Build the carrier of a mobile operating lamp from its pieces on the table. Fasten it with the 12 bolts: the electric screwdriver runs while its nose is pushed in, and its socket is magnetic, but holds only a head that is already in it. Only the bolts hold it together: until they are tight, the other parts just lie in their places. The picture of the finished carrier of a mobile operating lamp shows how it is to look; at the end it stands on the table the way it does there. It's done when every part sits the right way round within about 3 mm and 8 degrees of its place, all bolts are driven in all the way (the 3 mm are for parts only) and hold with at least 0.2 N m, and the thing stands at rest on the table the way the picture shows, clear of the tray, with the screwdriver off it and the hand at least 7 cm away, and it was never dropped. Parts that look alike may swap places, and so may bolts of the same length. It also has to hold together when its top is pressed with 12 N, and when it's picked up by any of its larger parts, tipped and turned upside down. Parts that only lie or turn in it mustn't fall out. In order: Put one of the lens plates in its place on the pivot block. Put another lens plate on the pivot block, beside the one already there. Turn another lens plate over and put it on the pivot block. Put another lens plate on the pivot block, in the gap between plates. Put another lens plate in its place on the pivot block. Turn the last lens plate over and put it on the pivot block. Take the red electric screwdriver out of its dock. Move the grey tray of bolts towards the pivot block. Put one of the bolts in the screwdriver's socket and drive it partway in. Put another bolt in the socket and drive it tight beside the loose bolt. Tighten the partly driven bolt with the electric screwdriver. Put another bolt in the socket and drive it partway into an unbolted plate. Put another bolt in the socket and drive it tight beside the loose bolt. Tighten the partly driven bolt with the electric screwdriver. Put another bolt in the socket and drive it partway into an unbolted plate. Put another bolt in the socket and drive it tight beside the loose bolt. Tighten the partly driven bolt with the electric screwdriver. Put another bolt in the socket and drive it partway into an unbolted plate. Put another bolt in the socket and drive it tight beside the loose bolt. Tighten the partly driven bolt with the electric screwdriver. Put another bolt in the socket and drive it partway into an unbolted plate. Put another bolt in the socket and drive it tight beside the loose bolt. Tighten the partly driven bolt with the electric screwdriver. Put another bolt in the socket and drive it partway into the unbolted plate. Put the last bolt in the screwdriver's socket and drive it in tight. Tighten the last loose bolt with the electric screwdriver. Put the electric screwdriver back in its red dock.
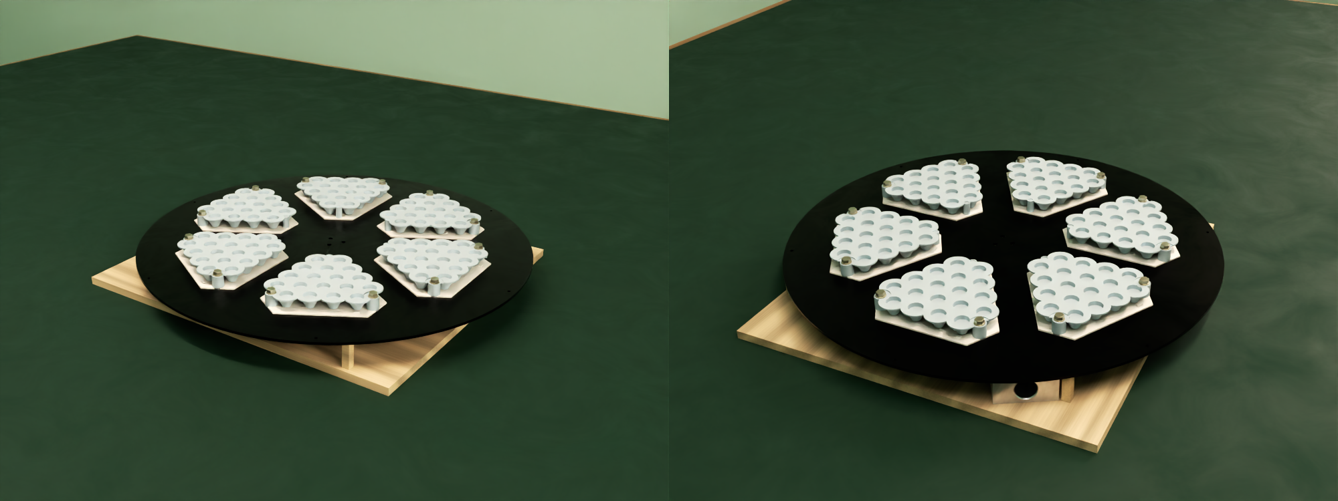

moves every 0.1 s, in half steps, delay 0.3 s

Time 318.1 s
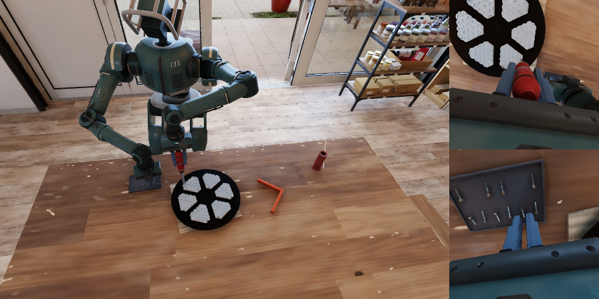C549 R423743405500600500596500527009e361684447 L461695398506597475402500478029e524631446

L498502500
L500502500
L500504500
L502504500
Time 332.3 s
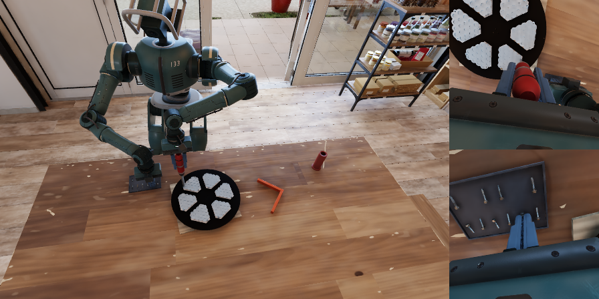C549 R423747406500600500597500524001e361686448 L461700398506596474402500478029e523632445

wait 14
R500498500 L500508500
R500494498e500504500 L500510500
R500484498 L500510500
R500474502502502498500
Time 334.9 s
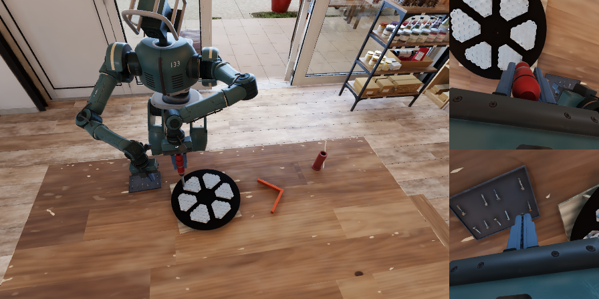C549 R424737407518598504598482504001e355686450 L461700398506596474402500478029e523633445

R511486504533542462500
R511486504536538466500 L500510502
R509484504538536468500
R509484506542534467500
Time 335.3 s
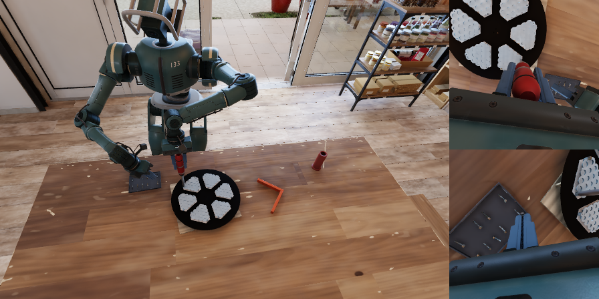C549 R427734408548587512584458465001e348692456 L461701398506596474402500478029e523633445

R509484506546532466500 L500510502
R511484504548530465500e510534527
R511482502550526467500
R509480502555522468500
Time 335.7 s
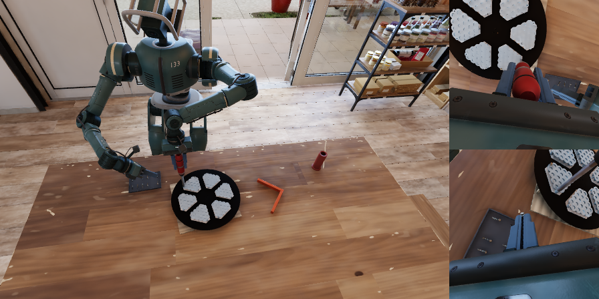C549 R429730409570570516561454435001e346698462 L461701398506596474402500478029e523633445

R505480503553518469500
R505484503547512472500 L500510502
R502488502538508478500
R504492499526506486500
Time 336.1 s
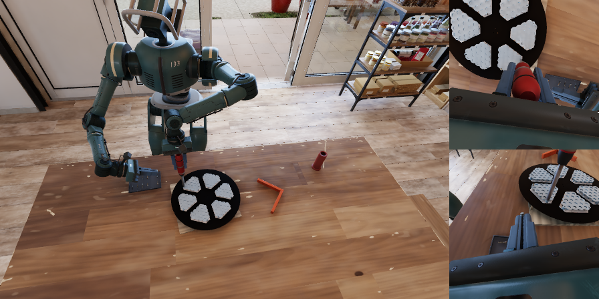C549 R431725410590538520531475408001e349705466 L461701398506596474402500478029e523633445

R502494500515504493500 L500510502
hold
hold
hold
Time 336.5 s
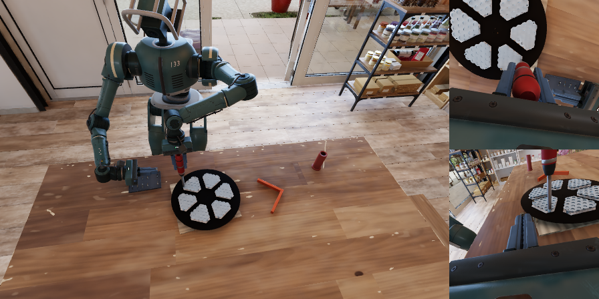C549 R432722410597515521522498402001e352708468 L461701398506596474402500478029e523633445

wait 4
L500506500
L502502500
L502500500502496502500
L502500500500490502500
L502498500500490500500
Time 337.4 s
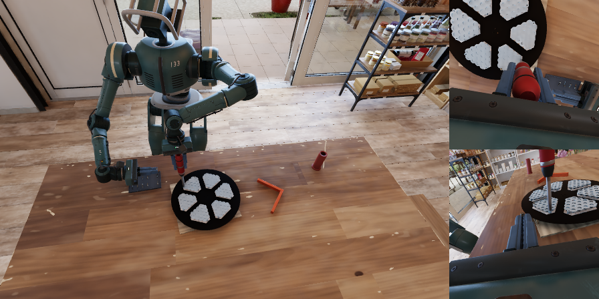C549 R432722410597514521521500402001e352708469 L461701398506596474402500478029e523633445

L500496500
L500492500
L500488500
R500500500 L500488500
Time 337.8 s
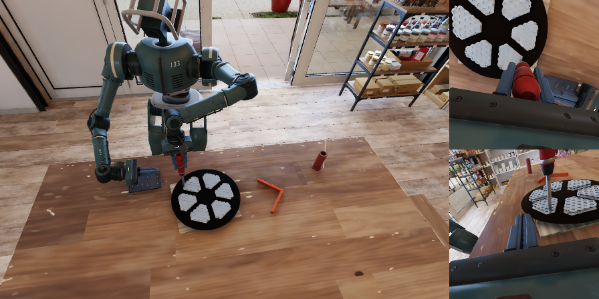C549 R432722410597514521521500402001e352709469 L461700398507597475403500474029e523633445

hold
hold
hold
hold
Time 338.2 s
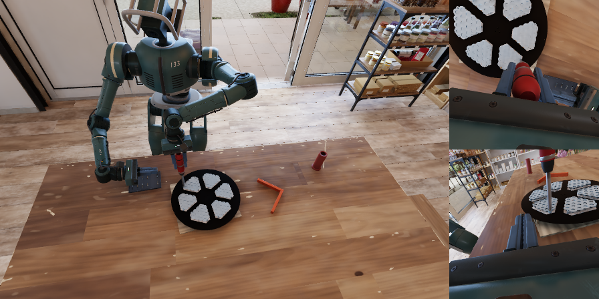C549 R432722410597514521521500402001e352708469 L461699398507597475404500473029e523632445

hold
L500498500
hold
L500496502
L503494505
L509490514500502500500
L517490521
L523490530500504500500
L528492535500504500500
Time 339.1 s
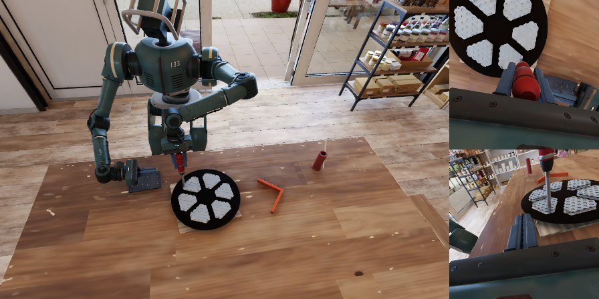C549 R432722410597514521521500402001e352708469 L461698398507597475404500473029e524632446

L530496537500504500500e536492527
L530502537500504500500
L524504528500504500500
L520504518
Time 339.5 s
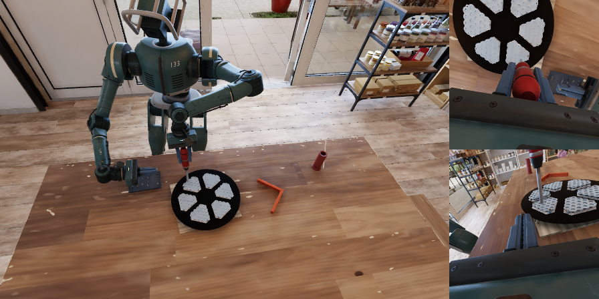C549 R432722410597514521521500402001e352708469 L466696404506597475403500476029e530631450

L512502510
L505502505
hold
hold
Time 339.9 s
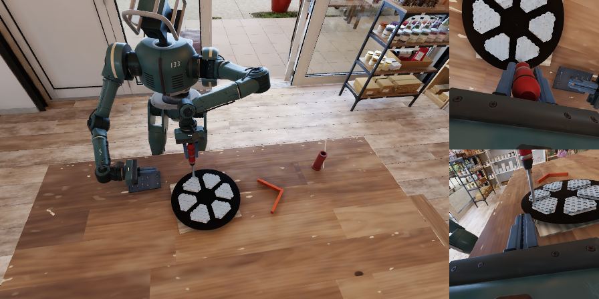C549 R432722410597514521521500402001e352709469 L472697410505596474402500478029e537631454

L500498500
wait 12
L500502500
L500504500
L500504500
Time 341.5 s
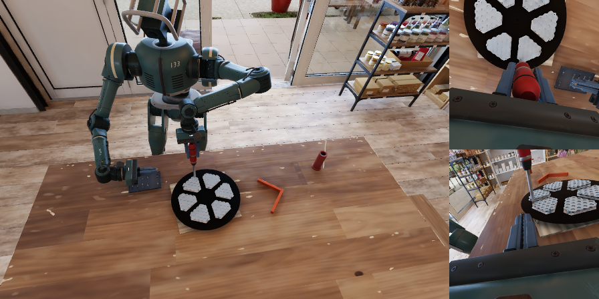C549 R432722410597514521521500402001e352709469 L473698411506597474402500478029e537631455

L500504500
hold
L502502500
hold
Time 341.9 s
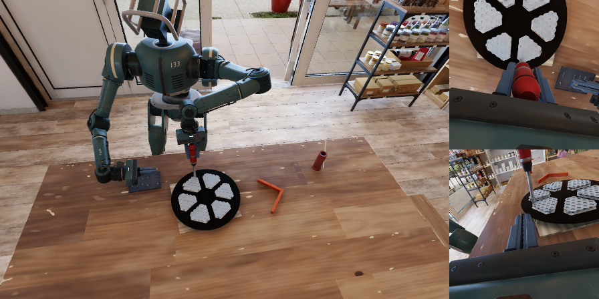C549 R432722410597514521521500402001e352709469 L473699411506597474402500478029e537631454

hold
hold
hold
hold
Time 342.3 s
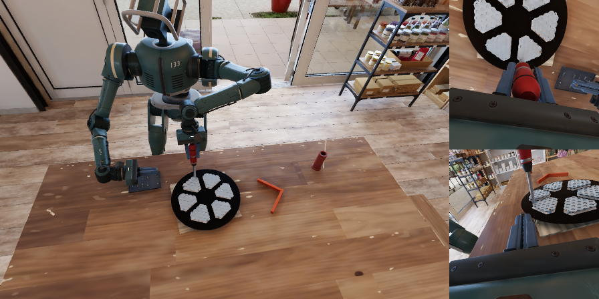C549 R432722410597514521521500402001e352709469 L473699410505597475402500478029e538632455

hold
hold
hold
hold
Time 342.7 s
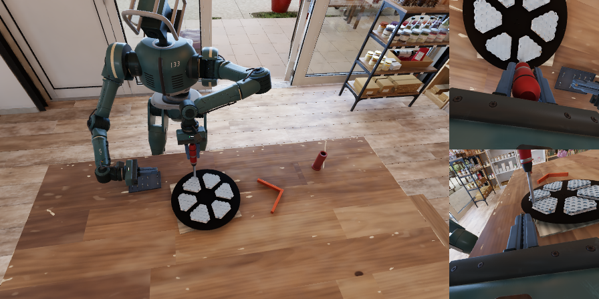C549 R432722410597514521521500402001e352709469 L473699410505597474402500478029e538632455

hold
hold
hold
L500504500
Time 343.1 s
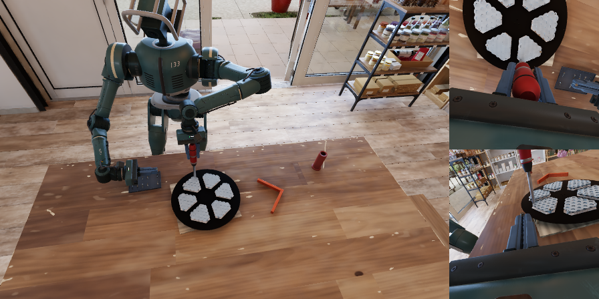C549 R432722410597514521521500402001e352709469 L473699410505597474402500478029e538632455

hold
L500508502
hold
L502508502
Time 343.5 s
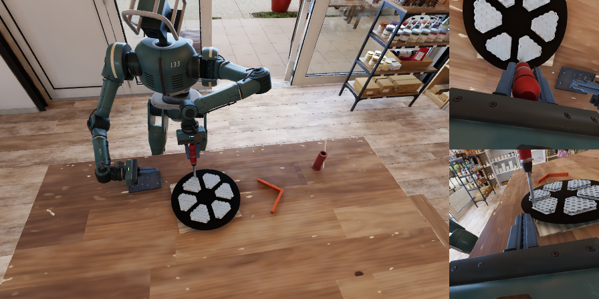C549 R432722410597514521521500402001e352709469 L473699411505597474402500478029e538632455

L502510502
hold
L500510500
L502510502
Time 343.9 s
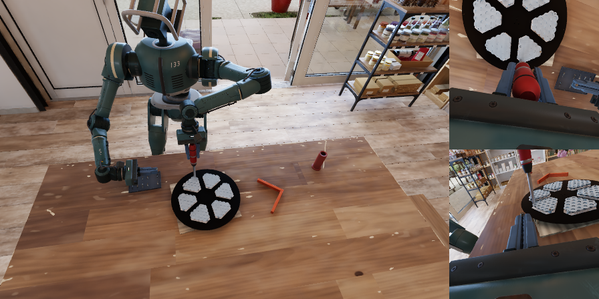C549 R432722410597514521521500402001e352709469 L473700411505596474402499478029e538632455

L502510502
hold
hold
hold
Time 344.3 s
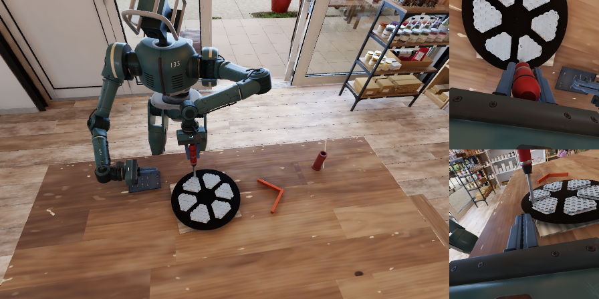C549 R432722410597514521521500402001e352709469 L473700411505596474402499478029e538632455

hold
hold
hold
hold
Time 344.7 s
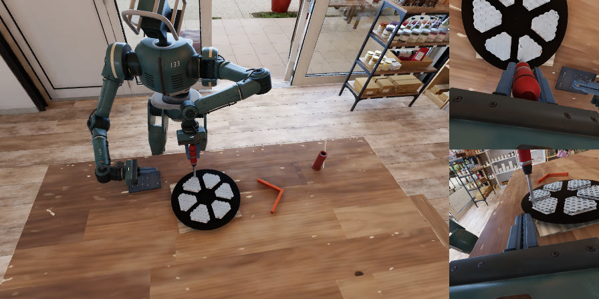C549 R432722410597514521521500402001e352709469 L473700411505596474402499478029e538632455

hold
L502508500
hold
hold
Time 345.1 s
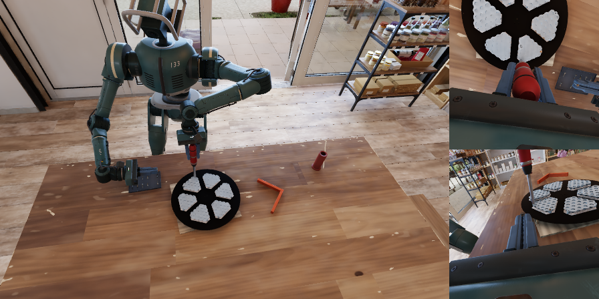C549 R432722410597514521521500402001e352709469 L473700411505596474402499478029e538632455

L500510500
hold
hold
hold
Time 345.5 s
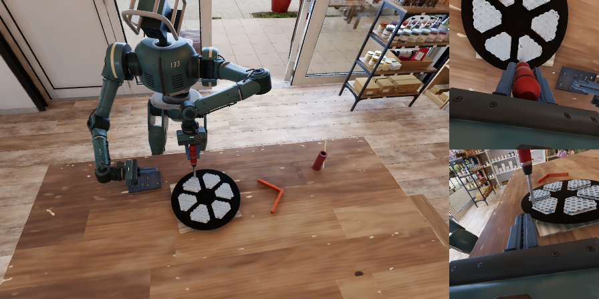C549 R432722410597514521521500402001e352709469 L473701411505596474402499478029e538632455

hold
L502508500
hold
hold
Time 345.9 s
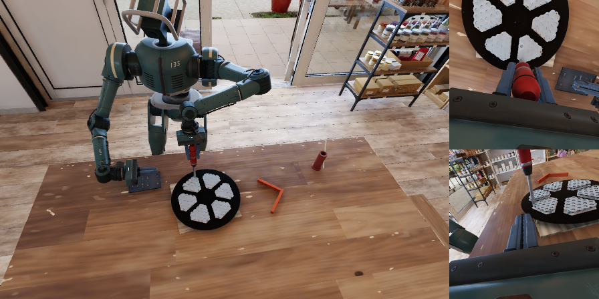C549 R432722410597514521521500402001e352709469 L473701411506596474403499477029e538632454

hold
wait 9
L500502500
L500498498
L500498500500494500500
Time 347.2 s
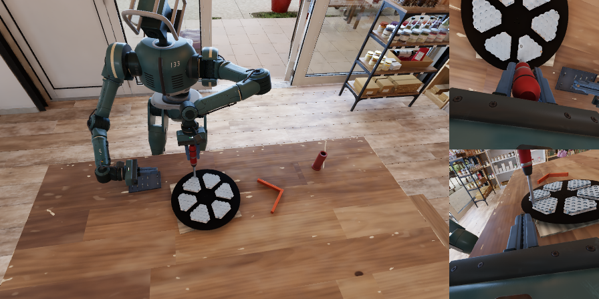C549 R432722410597514521521500402001e352709469 L473701411505596474402499478029e538633454

L502498500500490500500
L502498500
L500494500
L500490502
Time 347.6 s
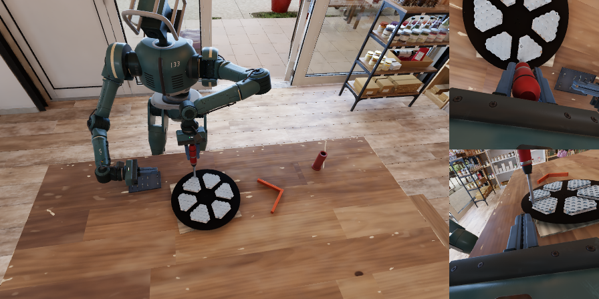C549 R432722410597514521521500402001e352709469 L473700411506596474403499475029e537632454

L500486502
hold
L500496500500498500500
hold
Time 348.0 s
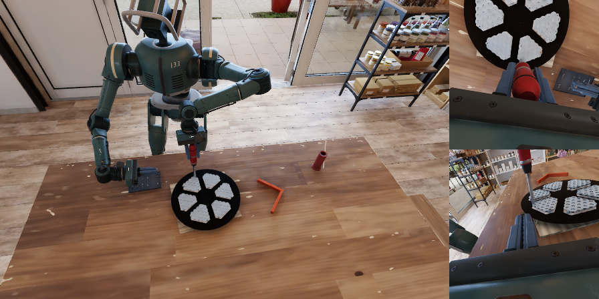C549 R432722410597514521521500402001e352709469 L473699411506597475403499474029e537632454

hold
hold
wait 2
L500496500
L500490500
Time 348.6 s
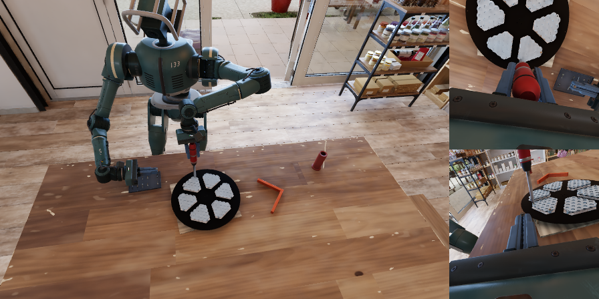C549 R432722410597514521521500402001e352709469 L473699411507597475404500473029e537631454

L496480501500502500500
L486472501500506500500
L471466500500512500500
L456462495502518500500e471476488
L439460492502528500500
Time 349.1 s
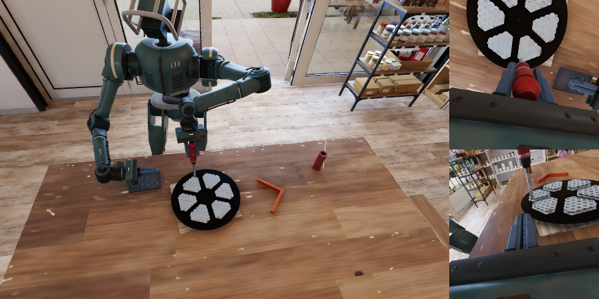C549 R432722410597514521521500402001e352709469 L472696411506597475403500474029e537631455

L421460494500536500500
L409460495500540500500
L401462494500544500500
L403466494498542500500
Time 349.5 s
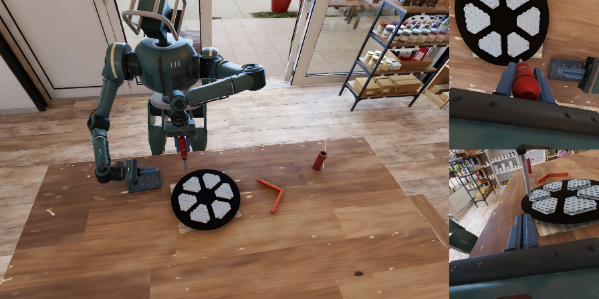C549 R432722410597514521521500402001e352709469 L461688410502597475400500491029e531626452

L413470494498536502500e439488480
L429476494498530502500
L448486495498524500500
L469500496498516500500
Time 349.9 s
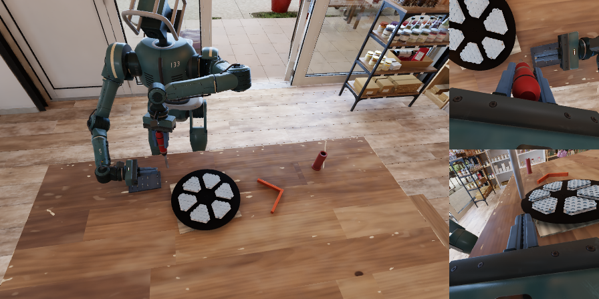C549 R432722410597514521521500402001e352709469 L440680409495597475403500523029e517624446

L487508499498508500500
L498508500
hold
hold
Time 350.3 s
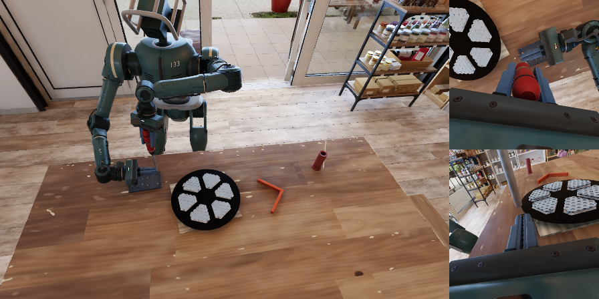C549 R432722410597514521521500402001e352709469 L430678408490596476407500538029e508623443

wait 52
L500500500
L500506498
L500510498502502500500
L502510500
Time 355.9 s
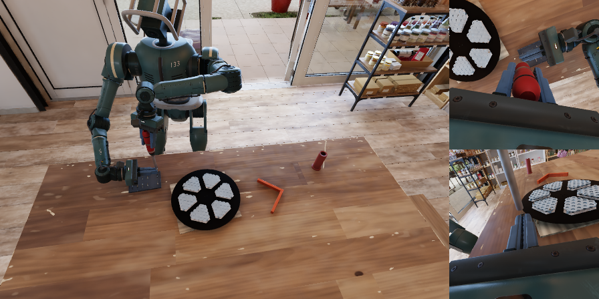C549 R432722410597514521521500402001e352709469 L430679409490596475407500538029e508624443

L502508500500494500500
L504504499500470500500
R500498500500500498500 L504502499500446500500
L504502499500436500500
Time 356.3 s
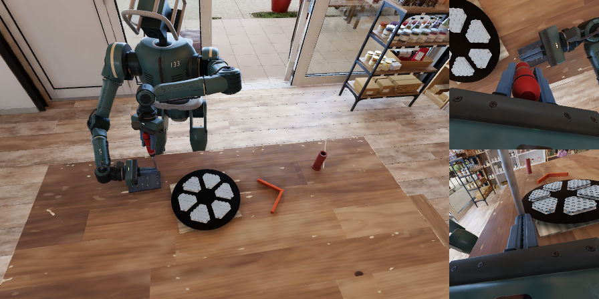C549 R432722410597514521521500402001e352709469 L430682408490597476408500538029e508625443

R500496500 L504502501500436500500e472480502
L506502501500436500500
L506502501500436500500
L504504501500436498500
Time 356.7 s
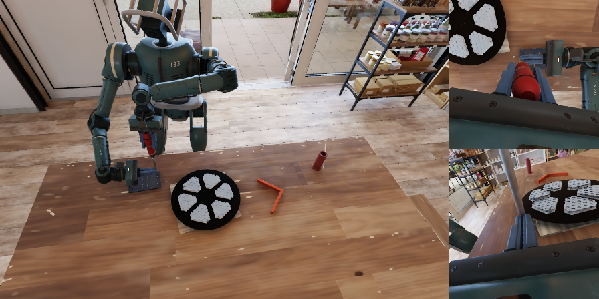C549 R432723410597514521521500402001e352709469 L431682408500597474400500499029e504623443

L503502504500436498500
L505500503500436500500
L505500503500444500500
L502500502500466500500
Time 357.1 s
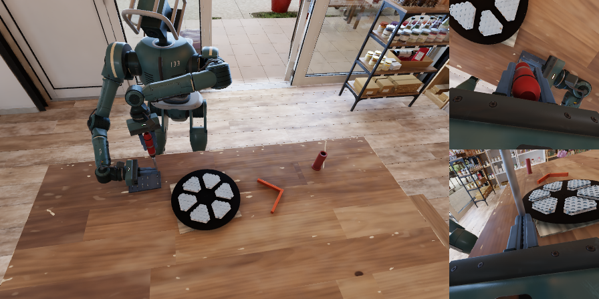C549 R432722410597514521521500402001e352708469 L432682408512597477412500452029e498620443

hold
hold
hold
hold
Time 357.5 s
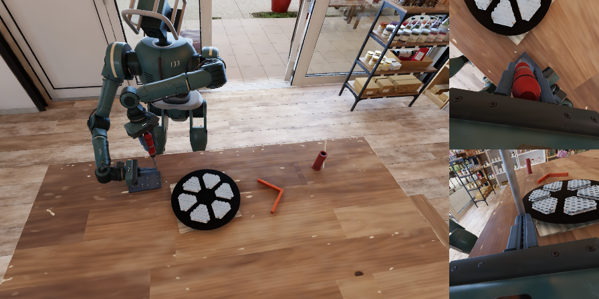C549 R432722410597514521521500402001e352708469 L433682408518597482433499426029e493619443

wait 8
R500500500500500500514
R500500500500500500506
hold
hold
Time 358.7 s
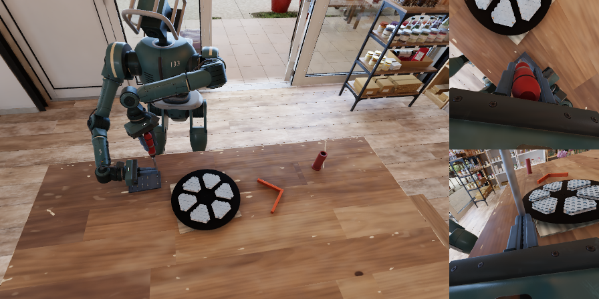C549 R432722410597514521521500402002e352708469 L433682408518597482432499426029e493619443

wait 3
L500498500
L500496500
R496500499 L500490500
R489500498498500500503 L500484498
R485502495493498504500 L507476492500502500500
R483502495484496510500 L514476487500506498500
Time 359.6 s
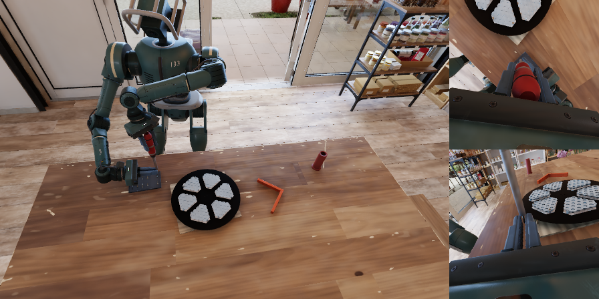C549 R432722410597513521521500402006e352708469 L433682408519597482432500426029e493619443

R483506495471494516500 L525486472500514500500
R484512493459490521500 L536498456502522500500e525506501
R486516493452486526500 L551512440502528500500
R486518493447482529500 L561520428500534500500
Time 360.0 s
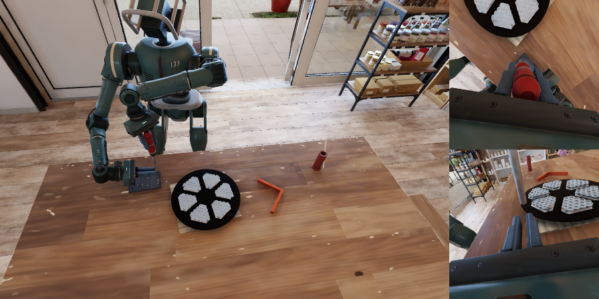C549 R429722409596518521522495403009e350707468 L434678407518597482431500428029e494618444

R486516493447478529500 L566524423500534500500
R485516495451476529500 L566524423500534500500
R485516495453472530500 L563522428498534500500
R484516493454468532500 L559520432498532500500
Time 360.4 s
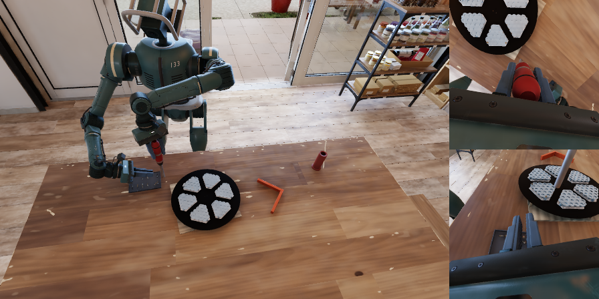C549 R426726408588543520536468412009e346703466 L444680394514597480417500444029e502622443

R484516493456464532500 L551522440498528500500
R482516493458462533500 L541526453498522500500
R482514492462460534500 L526530468498516498500
R482512492464458534500 L515528483
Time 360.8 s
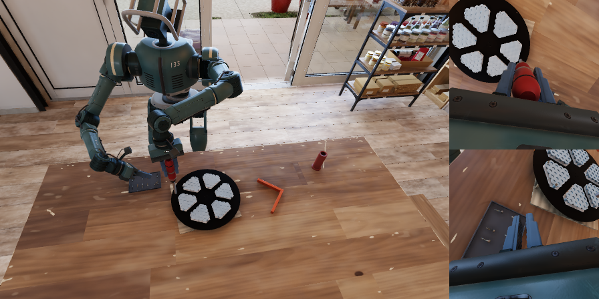C549 R423729407571569516562451438009e344697462 L458686378508597476406500466029e509629441

R482512493468458533500 L503522493500504500500
R482510493474458534500 L498514500
R482508493477454536500 L498508502500500500500
R480510494479452537500
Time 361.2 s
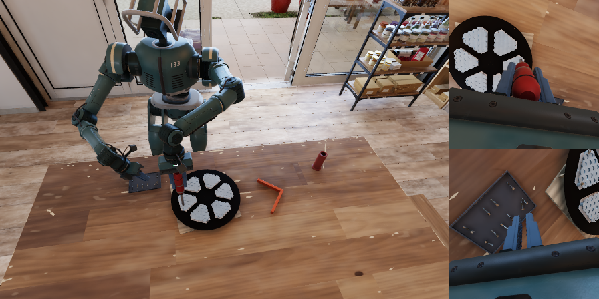C549 R419733405546588511587458476009e345691457 L464693370506597475403500478029e511634440

R482516493485458534500
R484522493488466529500
R489524494492476520500
R495522497496484511500
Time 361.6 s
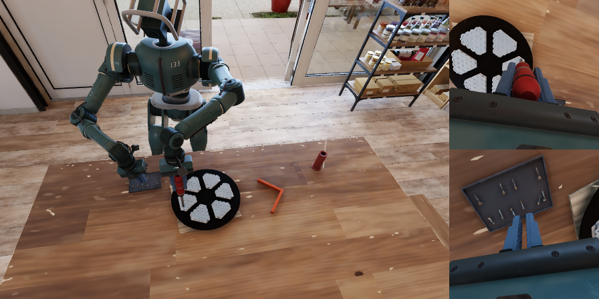C549 R414735404517598504597482514009e349685452 L464695370505597475402500479029e511636440

R500518498
R500514500
R500508502
hold
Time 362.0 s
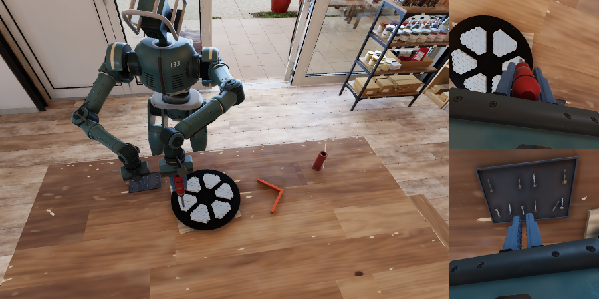C549 R412740403501600500594499534009e353684449 L464695370505597475402500478029e511636440

hold
hold
R500500500
hold
hold
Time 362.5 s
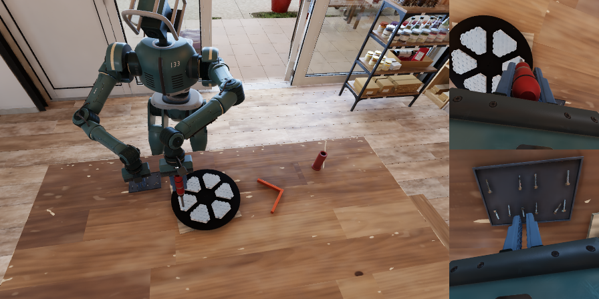C549 R412742403501600500594499534009e353684450 L464695370505597475402500478029e511636440

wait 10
L500502500
L500506498
hold
L498502498
L498502500
hold
L500500500
